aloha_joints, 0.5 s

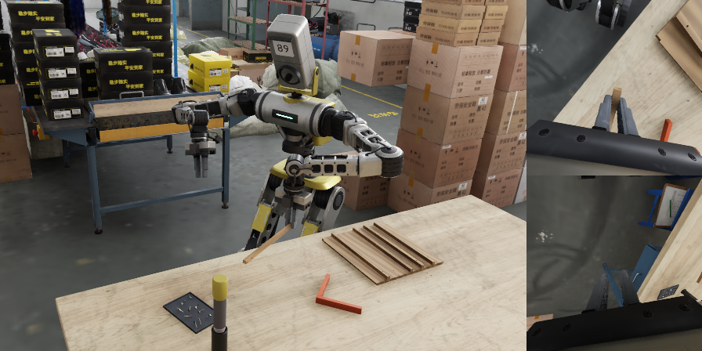R joints 53 63 -53 132 75 -80 57, 375 -176 163, 25 30 -92, -13 95 27, 21. L joints 83 60 -94 121 82 -83 -114, 368 232 105, -1 -1 -100, -10 100 0, 12. Torso joints 379. Base. Camera 1592 1028 897, -73 -55 -39, -62 79 5
[1.450, 1.055, -1.640, 2.105, 1.433, -1.450, -1.984, 0.11, 0.930, 1.101, -0.926, 2.307, 1.316, -1.400, 0.997, 0.19, 0.379, 0.000, 0.000, 0.000]

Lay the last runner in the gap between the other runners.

[1.439, 1.016, -1.646, 2.080, 1.421, -1.440, -1.986, 0.00, 0.902, 1.144, -0.923, 2.320, 1.309, -1.368, 0.994, 0.19, 0.385, -0.127, -0.012, 0.185]
